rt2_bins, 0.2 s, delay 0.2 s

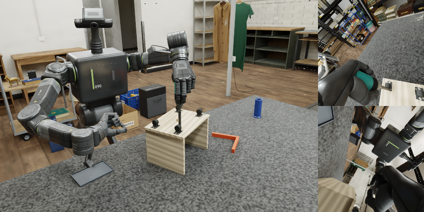R 506 -97 183, 9 98 -15, -99 10 8, 2, tips 18 35 107, 18 59 108, 6 43 74, -10 40 66, -21 39 60. L 662 55 302, 0 2 -100, -87 49 1, 27, tips 15 -20 124, 24 -63 125, 6 -63 125, -11 -43 56, -22 -42 51. Base. Camera 1324 -484 600, -78 52 -35, 57 82 -4

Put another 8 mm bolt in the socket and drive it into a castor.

0 128 128 128 128 128 128 251 128 128 128 128 128 128 128 128 128 128 128 128 128 128 128 128 128 128 128 128 128 222 128 128 128 128 128 128 128 128 128 128 128 128 128 128 128 128 128 128
